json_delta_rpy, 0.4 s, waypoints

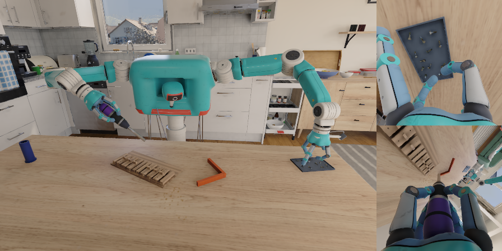R 432 -154 253, 0 74 -67, 18 66 73, 29, tips 0 -21 123, 21 0 122, 0 21 122, -22 0 123. L 333 665 49, 1 0 -100, 71 70 0, 13, tips 0 13 111, 96 0 108, 0 -13 111, -96 0 108. Base. Camera 1140 234 535, -91 -12 -40, -13 99 -2

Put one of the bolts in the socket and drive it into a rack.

{"right": {"position": {"x": 0.0, "y": 0.0, "z": 1.7}, "rotation": {"roll": 0.1, "pitch": -0.1, "yaw": 0.0}, "grip": 0.11, "thumb": {"thumb_x": -2.0, "thumb_y": 22.9, "thumb_z": -12.6}, "index": {"index_x": -22.0, "index_y": -7.0, "index_z": -12.0}, "middle": {"middle_x": -10.0, "middle_y": -25.0, "middle_z": -14.0}, "ring": {"ring_x": 34.0, "ring_y": -6.0, "ring_z": -22.0}}, "left": {"position": {"x": 2.5, "y": -3.7, "z": 0.0}, "rotation": {"roll": 0.0, "pitch": 0.1, "yaw": 29.2}, "thumb": {"thumb_x": 0.0, "thumb_y": -0.5, "thumb_z": 0.1}, "index": {"index_x": 0.4, "index_y": 0.0, "index_z": 0.5}, "middle": {"middle_x": 0.0, "middle_y": 0.6, "middle_z": 0.5}, "ring": {"ring_x": 0.3, "ring_y": 0.0, "ring_z": -0.6}}, "base": {"forward": 0.1, "left": 0.0, "turn_left": 0.0}}
